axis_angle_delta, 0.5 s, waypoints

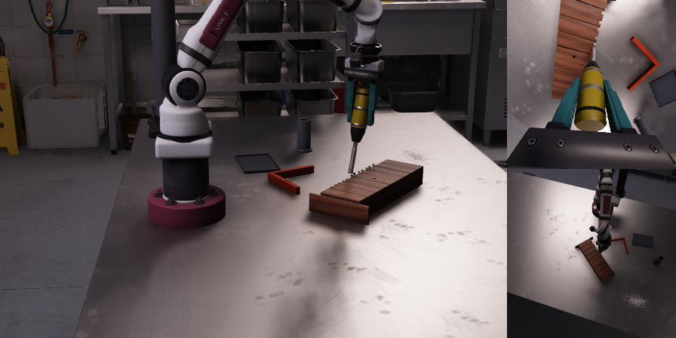R 402 111 182, -3 5 -100, -86 51 5, 37. Camera 49 -1636 621, 6 95 -30, 100 -6 -1

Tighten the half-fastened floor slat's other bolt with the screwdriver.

position: -1.5 -1.8 1.2; rotation: 0.76 -0.65 0.01 15.9; gripper: 2.7
